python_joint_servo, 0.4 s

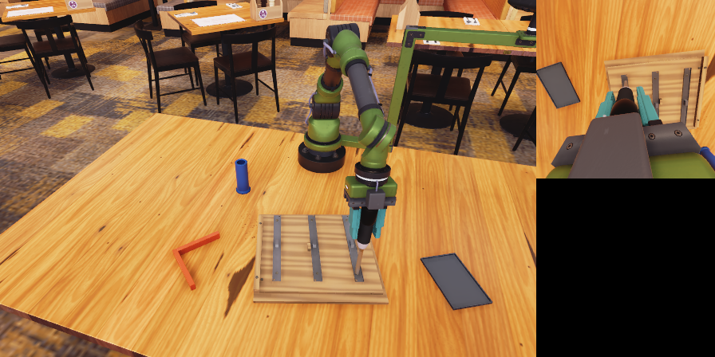R joints -17 30 6 83 -23 65 -14, 489 184 167, 21 6 -98, 36 -93 2, 39. Camera 1059 164 720, -75 -26 -60, -31 95 -2
arm.servo_j([-0.291, 0.520, 0.112, 1.442, -0.405, 1.132, -0.248])
arm.gripper.move(0.039)

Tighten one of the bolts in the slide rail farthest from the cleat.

arm.servo_j([-0.292, 0.514, 0.112, 1.452, -0.404, 1.129, -0.245])
arm.gripper.move(0.029)
